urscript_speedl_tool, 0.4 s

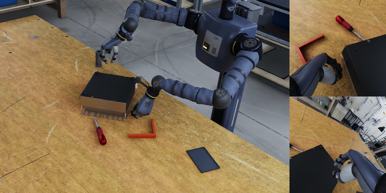R -127 901 1689, -1 100 0, -99 -1 -16, 14, tips 15 32 124, 23 61 125, 6 61 125, -10 40 66, -21 39 59. L 17 1118 1560, -40 73 55, 18 -52 83, 4, tips 15 -38 124, 24 -55 125, 7 -58 126, -10 -40 66, -21 -39 59. Base. Camera 1152, 4 55 84, 100 -6 0

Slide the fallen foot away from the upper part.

speedl(in_tool([0.000, 0.000, 0.000, 0.00, 0.00, 0.00]), a=5) # right
rq_move(218) # right
set_thumb([0.000, 0.000, 0.000]) # right
set_index([0.000, 0.000, 0.000]) # right
set_middle([0.000, 0.000, 0.000]) # right
set_ring([0.000, 0.000, 0.000]) # right
set_little([0.000, 0.000, 0.000]) # right
speedl(in_tool([0.000, 0.000, 0.000, 0.00, 0.00, 0.00]), a=5) # left
rq_move(231) # left
set_thumb([0.000, 0.000, 0.000]) # left
set_index([0.001, -0.003, 0.002]) # left
set_middle([-0.002, 0.004, -0.002]) # left
set_ring([0.000, 0.000, 0.000]) # left
set_little([0.000, 0.000, 0.000]) # left
set_base([0.000, 0.000, 0.000])
